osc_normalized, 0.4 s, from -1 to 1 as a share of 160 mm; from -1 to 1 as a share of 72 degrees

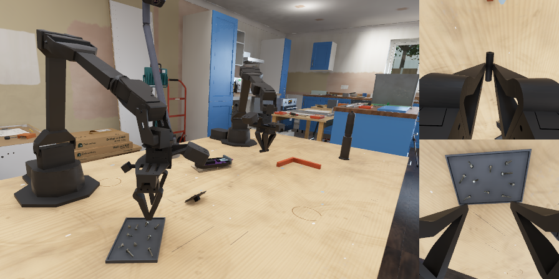R 447 -412 76, 0 -1 -100, -72 70 -1, 62. L 398 149 96, 3 -3 -100, 97 -23 4, 10. Camera 836 -689 337, -64 74 -23, 75 66 4

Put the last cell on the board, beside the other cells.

[0.000, 0.000, 0.000, 0.000, 0.000, 0.000, -0.87, -0.374, -0.398, -0.021, 0.010, 0.014, -0.038, 0.81]
